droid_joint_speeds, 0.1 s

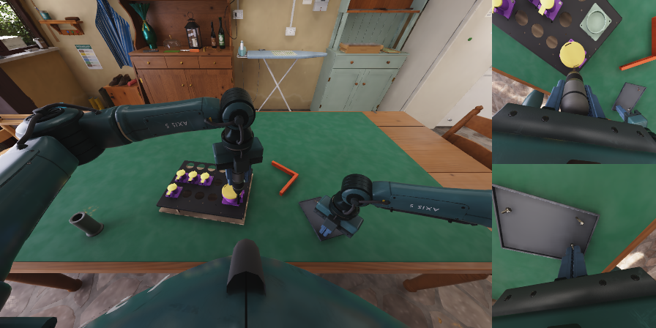R joints 73 63 -103 119 -109 69 107, 342 -255 16, -4 4 -100, -73 -68 0, 2. L joints 88 19 -85 103 -93 96 -81, 412 22 193, 4 3 -100, 27 -96 -1, 35. Torso joints 369. Base. Head 0 44. Camera 111 0 541, 72 0 -70, 0 -100 0

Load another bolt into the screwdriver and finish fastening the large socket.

[0.00, -0.01, 0.00, -0.01, 0.01, 0.00, -0.01, 1.00, -0.03, 0.00, -0.03, -0.01, -0.04, -0.03, -0.01, 0.77, 0.000, 0.000, 0.000, 0.00, 0.00, 0.00]
